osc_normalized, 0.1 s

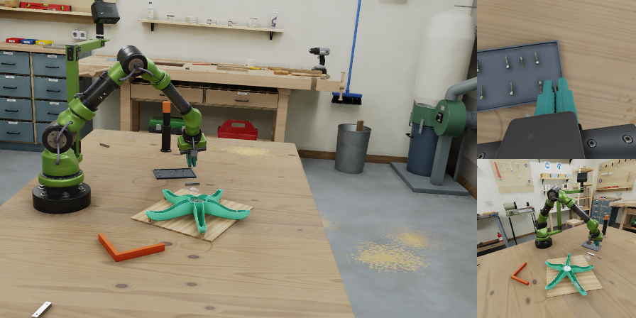R 365 324 56, -3 47 -88, 93 33 14, 6. Camera 527 -1404 626, 1 95 -30, 100 2 7

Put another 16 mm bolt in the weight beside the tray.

[0.012, -0.020, 0.009, -0.145, -0.045, -0.012, 0.99]
